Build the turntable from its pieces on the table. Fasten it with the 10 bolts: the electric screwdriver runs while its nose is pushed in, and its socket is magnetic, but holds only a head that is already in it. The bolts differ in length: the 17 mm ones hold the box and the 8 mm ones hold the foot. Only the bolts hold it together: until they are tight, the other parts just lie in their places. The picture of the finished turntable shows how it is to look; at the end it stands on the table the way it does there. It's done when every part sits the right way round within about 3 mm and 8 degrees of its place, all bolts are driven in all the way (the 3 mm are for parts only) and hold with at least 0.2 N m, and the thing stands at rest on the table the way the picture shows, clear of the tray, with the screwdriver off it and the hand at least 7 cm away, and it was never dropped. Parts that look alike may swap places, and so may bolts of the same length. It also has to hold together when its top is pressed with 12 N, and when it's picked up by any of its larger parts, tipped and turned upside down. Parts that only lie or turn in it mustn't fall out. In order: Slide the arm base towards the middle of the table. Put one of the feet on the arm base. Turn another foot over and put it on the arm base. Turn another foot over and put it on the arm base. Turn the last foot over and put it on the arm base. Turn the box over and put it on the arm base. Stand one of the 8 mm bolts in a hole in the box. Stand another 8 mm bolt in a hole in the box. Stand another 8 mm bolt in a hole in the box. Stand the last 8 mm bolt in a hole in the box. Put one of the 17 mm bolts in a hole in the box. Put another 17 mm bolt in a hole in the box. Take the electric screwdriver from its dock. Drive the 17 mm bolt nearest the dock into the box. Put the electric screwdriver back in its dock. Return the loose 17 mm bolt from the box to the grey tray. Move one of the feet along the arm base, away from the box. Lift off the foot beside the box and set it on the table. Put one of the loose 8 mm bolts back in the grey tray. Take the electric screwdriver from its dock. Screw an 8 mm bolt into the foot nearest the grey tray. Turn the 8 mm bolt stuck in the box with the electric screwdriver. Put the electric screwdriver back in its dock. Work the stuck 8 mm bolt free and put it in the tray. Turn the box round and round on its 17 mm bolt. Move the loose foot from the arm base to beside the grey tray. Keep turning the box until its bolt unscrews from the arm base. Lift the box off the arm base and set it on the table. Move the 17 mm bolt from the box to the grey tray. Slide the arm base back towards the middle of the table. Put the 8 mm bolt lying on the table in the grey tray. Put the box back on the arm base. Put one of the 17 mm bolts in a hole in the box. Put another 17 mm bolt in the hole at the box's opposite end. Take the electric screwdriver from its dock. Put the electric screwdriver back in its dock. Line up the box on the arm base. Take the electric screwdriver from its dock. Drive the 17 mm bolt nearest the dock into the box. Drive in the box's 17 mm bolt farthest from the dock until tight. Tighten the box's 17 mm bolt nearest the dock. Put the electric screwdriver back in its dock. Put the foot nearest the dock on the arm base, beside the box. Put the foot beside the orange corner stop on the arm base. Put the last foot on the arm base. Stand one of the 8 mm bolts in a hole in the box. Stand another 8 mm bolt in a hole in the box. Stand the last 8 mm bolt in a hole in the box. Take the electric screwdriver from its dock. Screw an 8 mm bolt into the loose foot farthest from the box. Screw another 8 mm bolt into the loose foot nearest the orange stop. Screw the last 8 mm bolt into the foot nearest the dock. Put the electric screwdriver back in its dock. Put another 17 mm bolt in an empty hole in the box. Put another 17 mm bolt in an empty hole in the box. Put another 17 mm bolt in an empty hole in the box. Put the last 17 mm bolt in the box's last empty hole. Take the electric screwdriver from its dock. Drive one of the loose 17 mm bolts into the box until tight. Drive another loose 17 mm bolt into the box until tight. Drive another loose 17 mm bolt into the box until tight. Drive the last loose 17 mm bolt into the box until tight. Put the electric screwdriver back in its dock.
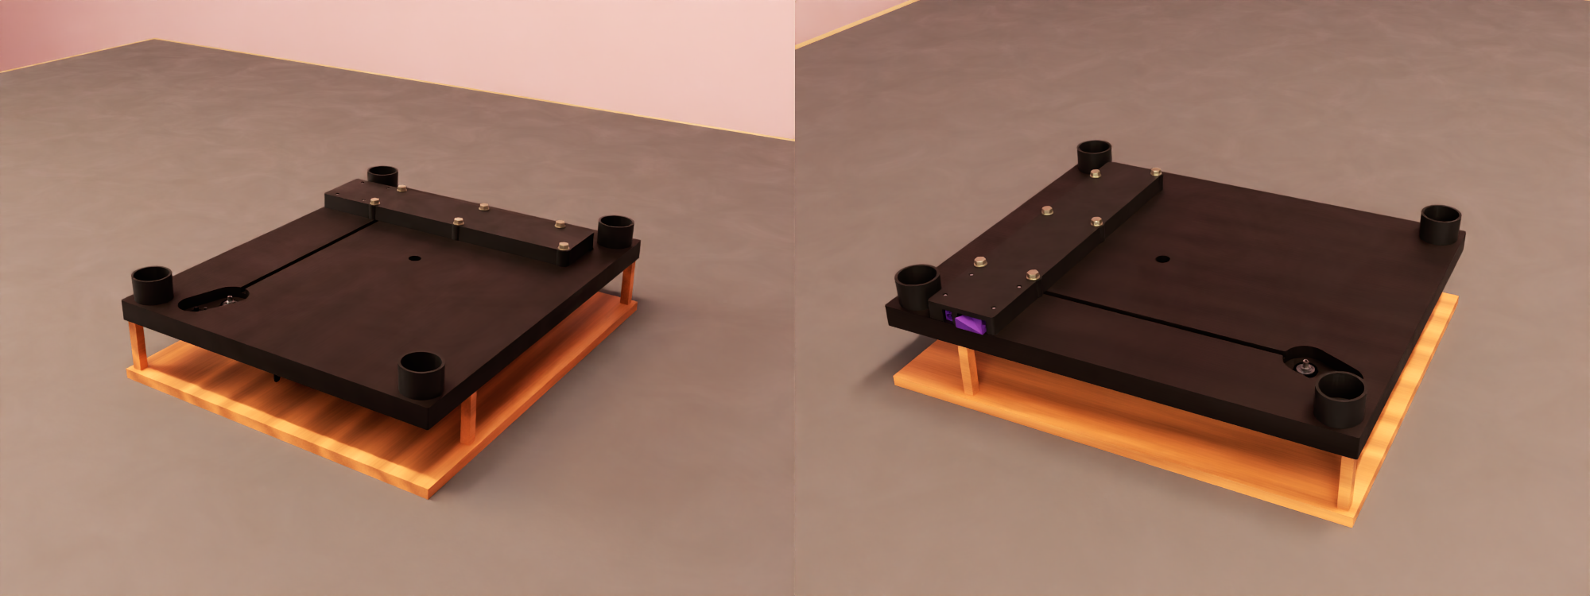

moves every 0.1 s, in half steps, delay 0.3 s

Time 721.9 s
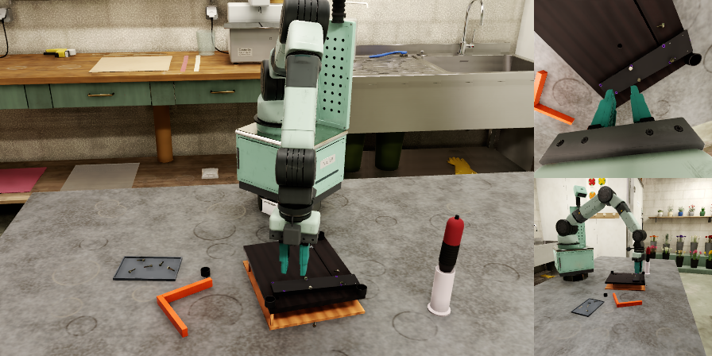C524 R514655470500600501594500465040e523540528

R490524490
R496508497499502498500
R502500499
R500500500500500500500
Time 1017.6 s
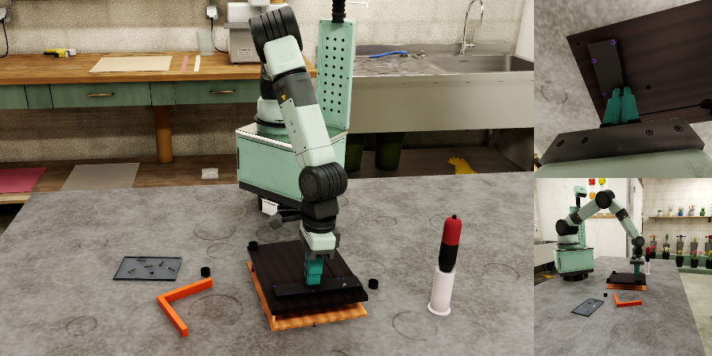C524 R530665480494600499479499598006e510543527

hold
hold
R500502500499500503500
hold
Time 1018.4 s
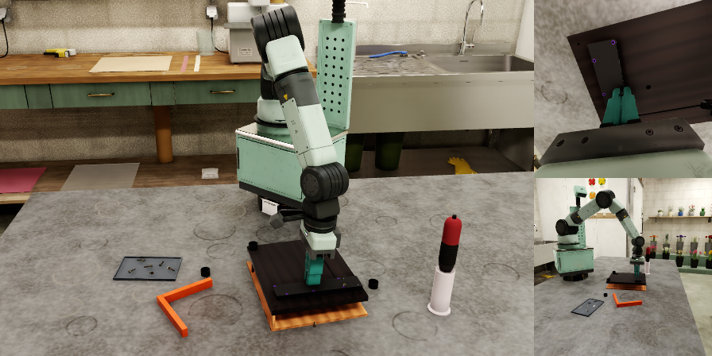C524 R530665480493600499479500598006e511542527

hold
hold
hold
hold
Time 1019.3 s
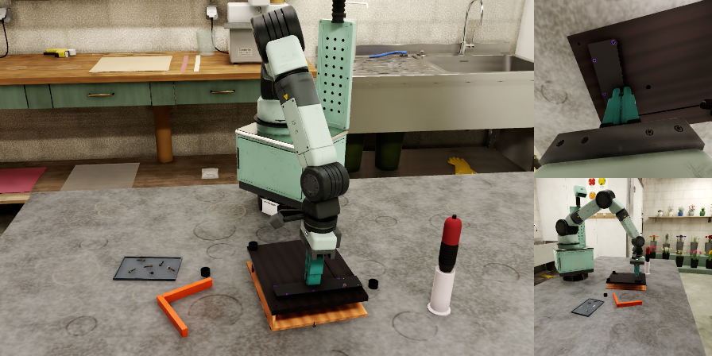C524 R530665480493600499479500598006e511542527

R498502501500500504500
hold
hold
hold
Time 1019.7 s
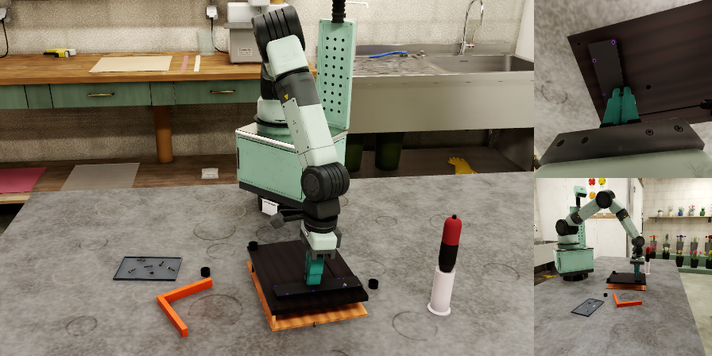C524 R530665480492600499479500598006e511542527

hold
hold
hold
hold
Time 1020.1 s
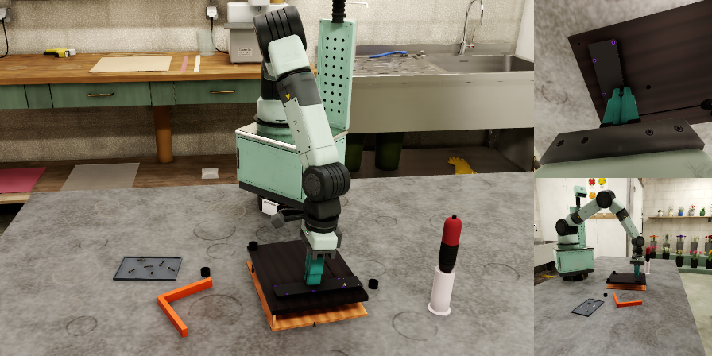C524 R530665480492600499479500598006e512542527

hold
hold
hold
hold
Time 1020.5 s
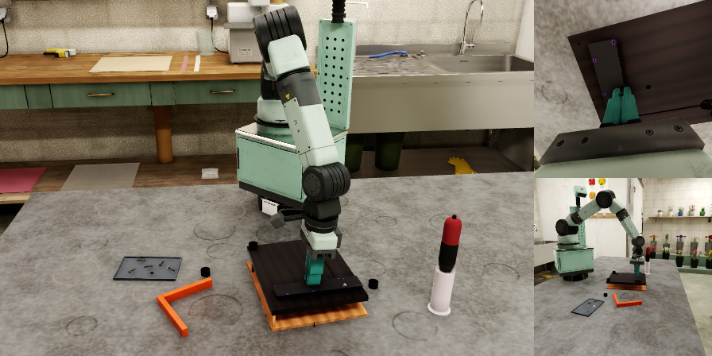C524 R530665480492600499479500598006e512542527

hold
hold
hold
hold
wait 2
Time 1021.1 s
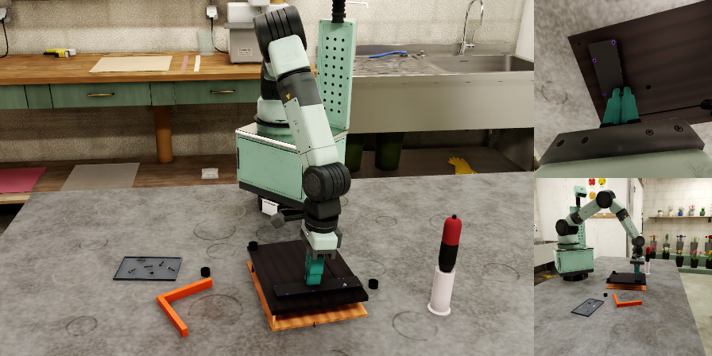C524 R530664480491600499479500598006e512542527

R498502501499500503500
R498502501498500505500
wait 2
R498502501502500503500
hold
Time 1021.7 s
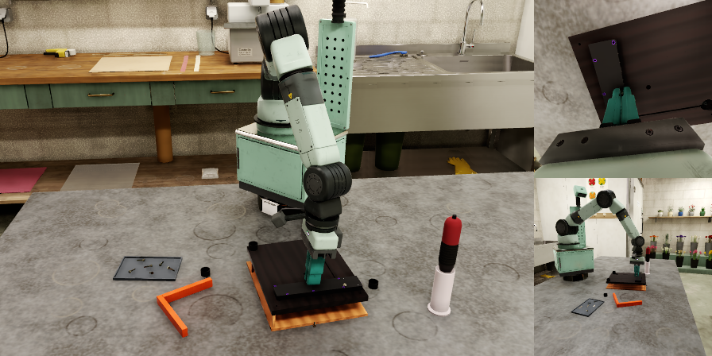C524 R530665480490599497479500598006e513542527

hold
hold
hold
hold
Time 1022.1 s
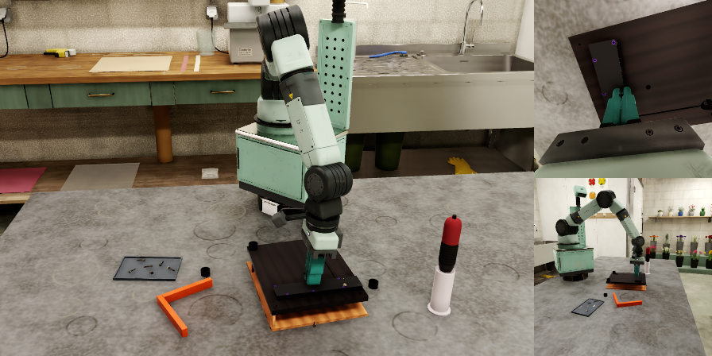C524 R530664480490599498479500598006e513542527

hold
hold
hold
hold
hold
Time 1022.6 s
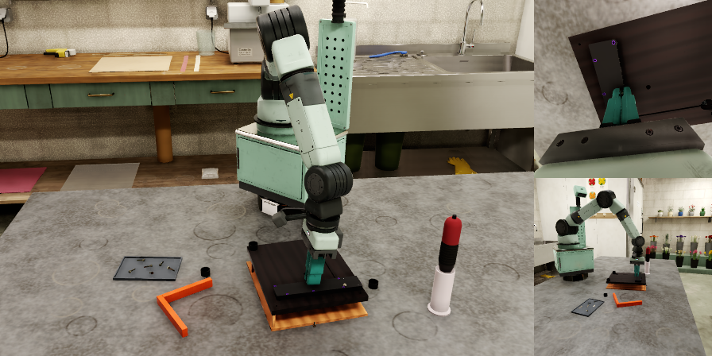C524 R530664480489599498479500598006e514542527

hold
hold
hold
hold
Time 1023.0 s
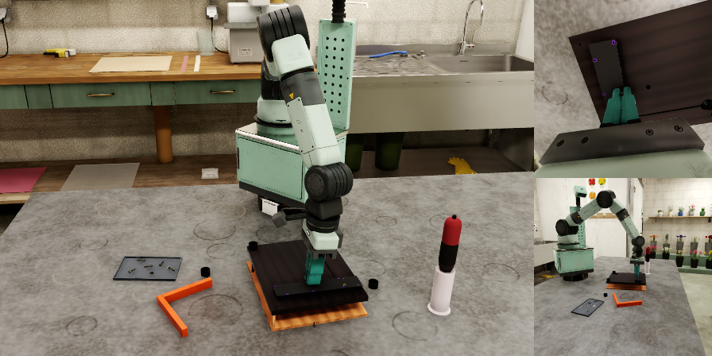C524 R530664480489599498479500598006e513542527

R498502501499500503500
R498502501500500504500
R498502501500500504500
hold
hold
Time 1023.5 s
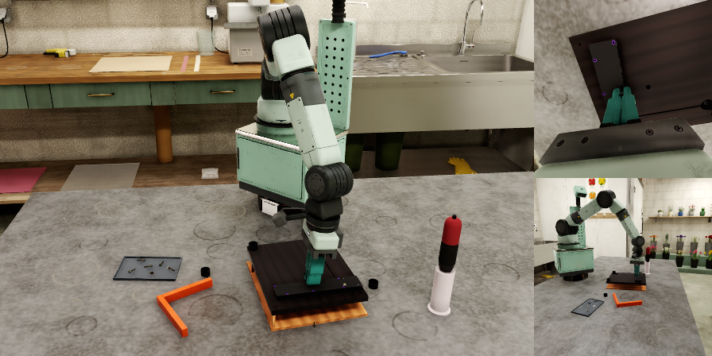C524 R530664480489599498479500598006e514541527

hold
hold
hold
hold
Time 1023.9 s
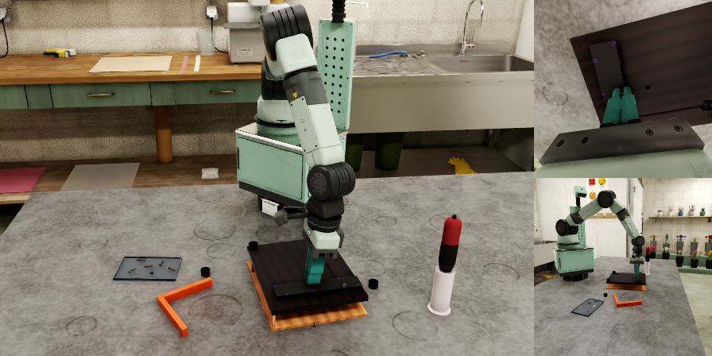C524 R529664480487599498479499598006e515541527

hold
hold
hold
R502504499
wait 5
R500504500500500500500
R500504500499500503500
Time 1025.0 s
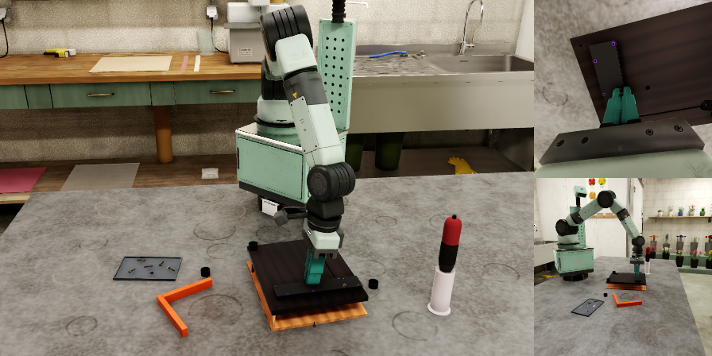C524 R529664480487599498479499598006e515542527

hold
hold
hold
hold
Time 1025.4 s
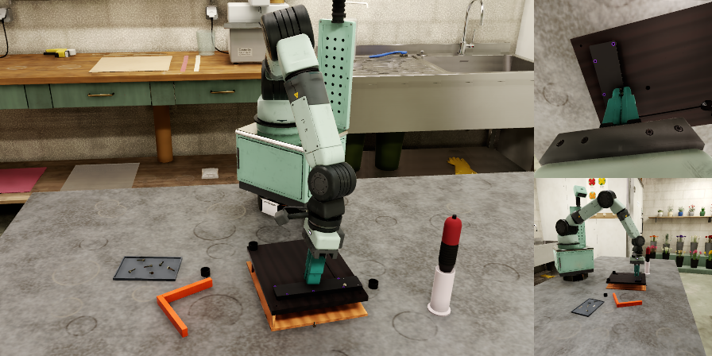C524 R529664480485599497479499598006e516542527

hold
hold
hold
hold
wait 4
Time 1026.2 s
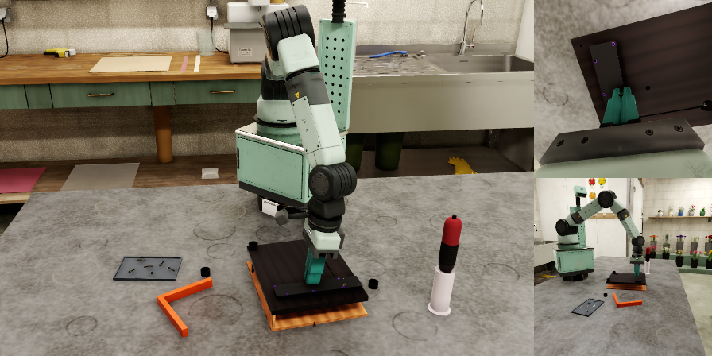C524 R529664480485599497479499598006e516541527

hold
hold
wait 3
R502504499500500500500
R502502499499500503500
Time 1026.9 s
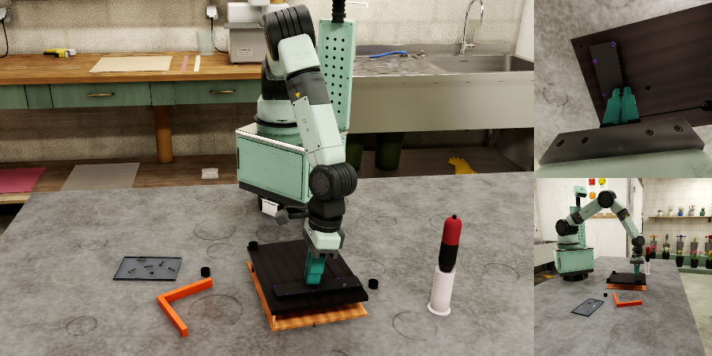C524 R529664480485599497479499598006e517541527

hold
hold
hold
hold
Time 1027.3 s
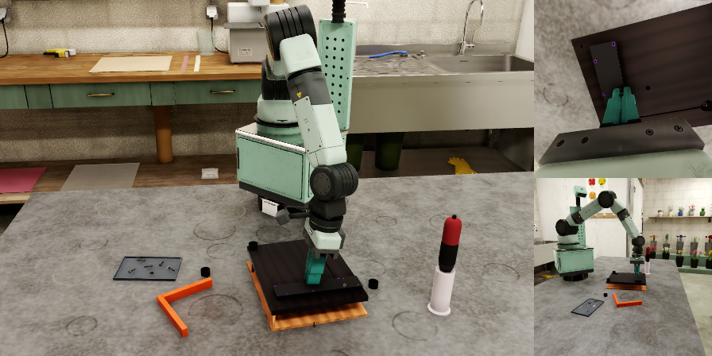C524 R529664480484599497479499598006e518541527

hold
hold
hold
hold
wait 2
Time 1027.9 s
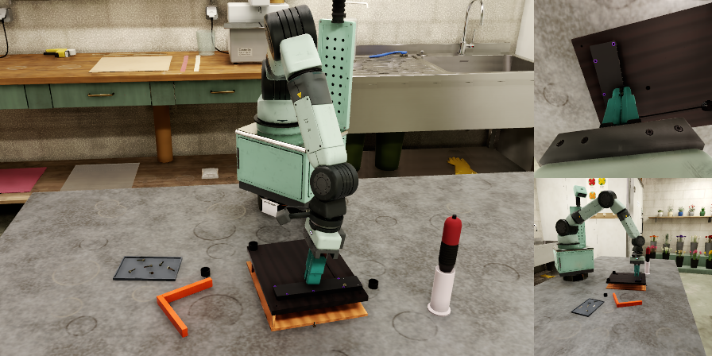C524 R529664480484599497479499598006e517542527

hold
hold
hold
hold
hold
